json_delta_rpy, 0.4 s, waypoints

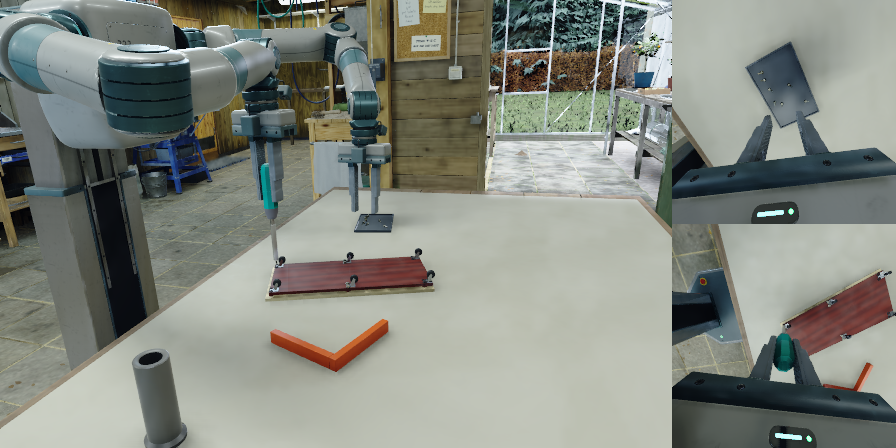R 440 -67 930, 0 0 -100, 96 -28 0, 28. L 545 249 817, -1 -6 -100, 99 -14 0, 45. Base. Camera 882 -897 1156, -33 89 -30, 94 33 -5

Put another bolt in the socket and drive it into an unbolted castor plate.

{"right": {"position": {"x": 0.9, "y": -0.5, "z": -3.9}, "grip": 0.00}, "left": {"position": {"x": -0.4, "y": 1.3, "z": -21.1}, "rotation": {"roll": 0.1, "pitch": 0.0, "yaw": 1.1}, "grip": 0.32}, "base": {"forward": 0.0, "left": 0.2, "turn_left": 0.0}}
